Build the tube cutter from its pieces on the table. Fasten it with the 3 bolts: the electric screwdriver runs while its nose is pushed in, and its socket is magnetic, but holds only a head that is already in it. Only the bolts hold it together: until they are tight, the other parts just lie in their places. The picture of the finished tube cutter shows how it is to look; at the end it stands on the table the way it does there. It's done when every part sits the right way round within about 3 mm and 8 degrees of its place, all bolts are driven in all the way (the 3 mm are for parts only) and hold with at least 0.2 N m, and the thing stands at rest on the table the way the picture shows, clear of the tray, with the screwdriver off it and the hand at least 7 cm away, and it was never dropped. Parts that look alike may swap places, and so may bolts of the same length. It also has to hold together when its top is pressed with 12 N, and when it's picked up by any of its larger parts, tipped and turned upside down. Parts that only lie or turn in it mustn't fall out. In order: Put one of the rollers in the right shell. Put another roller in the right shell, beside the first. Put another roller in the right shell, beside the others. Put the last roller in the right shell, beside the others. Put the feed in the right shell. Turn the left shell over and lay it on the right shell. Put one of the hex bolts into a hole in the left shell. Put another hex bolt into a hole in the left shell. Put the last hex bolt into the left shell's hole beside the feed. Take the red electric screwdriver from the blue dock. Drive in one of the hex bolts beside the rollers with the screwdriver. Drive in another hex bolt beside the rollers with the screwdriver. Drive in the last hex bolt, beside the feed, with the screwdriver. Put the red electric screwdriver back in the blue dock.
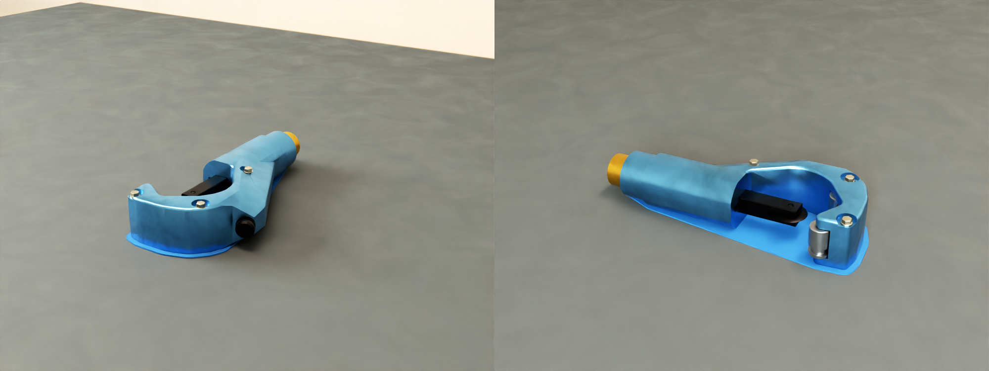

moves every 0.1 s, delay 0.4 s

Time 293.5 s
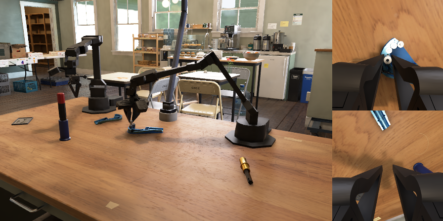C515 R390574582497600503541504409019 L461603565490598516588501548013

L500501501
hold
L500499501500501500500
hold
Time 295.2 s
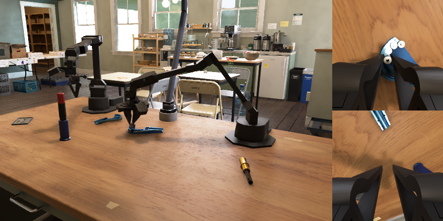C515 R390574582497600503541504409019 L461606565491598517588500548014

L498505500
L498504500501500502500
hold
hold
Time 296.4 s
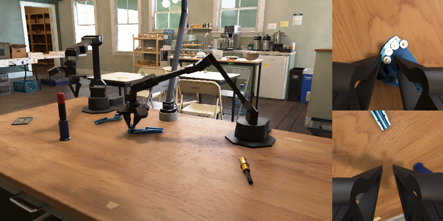C515 R390574582497600503541504409019 L461609565490598517588500548019

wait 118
L496490499500500502500
L494476498500499505500
L492466497500499506500
L492459497
L493450497
L493442498
L495437497501500507504
L497435496
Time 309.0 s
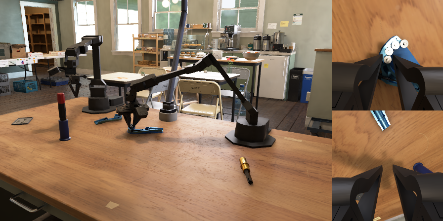C515 R390574582497600502541503409019 L461609564491598517588500548019

L504438491501502507500
L513444484501504506500
L523451474501507506510
L533460465501509505500
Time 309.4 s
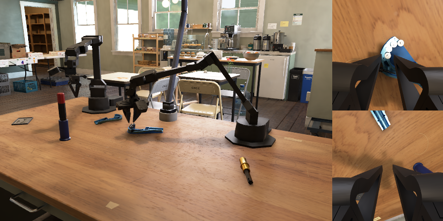C515 R390574582497600502541503409019 L461602564491598517588500548023

L539464457501511505510
L542466452501512505500
L544467450501512505509
L546468450500512505500
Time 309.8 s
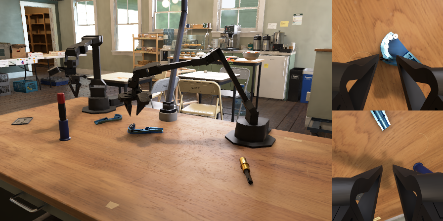C515 R390574582497600502541503409019 L466592559491598518590501543033

L547469450500513504508
L548471450501513504500
L548474449501513504500
L547478449502513505500
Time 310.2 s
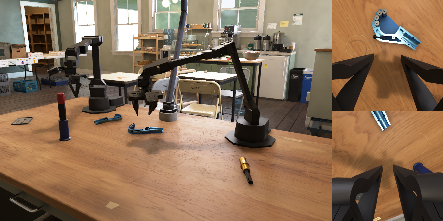C515 R390574582497600502541503409019 L479588545494598520596500529050

L548483449502513505500
L549487450502513506500
L550490450503512506505
L549491450503512507500
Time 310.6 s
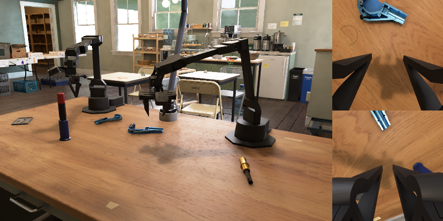C515 R390574582497600502541503409019 L494584529496598522599501514058

L549492451503512508500
L549492452503512509497
L548494451504512509500
L547498449505511509500
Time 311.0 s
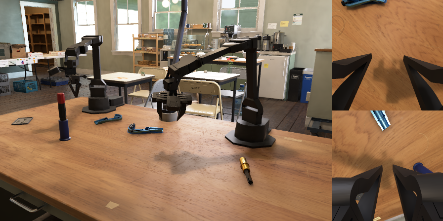C515 R390574582497600502541503409019 L509584513497597526600504498062

L546501448505511510500
L546505448505511510500
L546510449504511511500
L546512448503510512500
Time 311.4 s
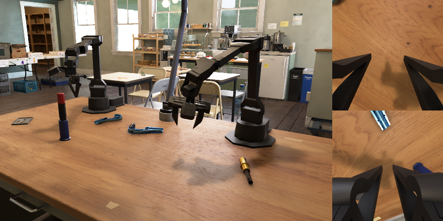C515 R390574582497600502541503409019 L523585498495595532598511483060

L546514447502510513500
L545516446502509513500
L545518446501509514500
L545520447501509514500
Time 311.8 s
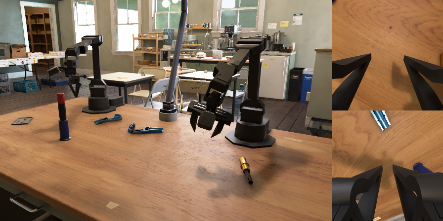C515 R390574582497600502541503409019 L538588483489592538592523470060

L545520447499509515500
L545519448499509515500
L542516452498508514500
L537514457497507513500
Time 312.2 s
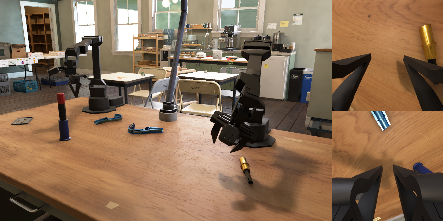C515 R390574582497600502541503409019 L552594467481589542584537459060

L529511466497505511500
L519506476
L510502485
hold
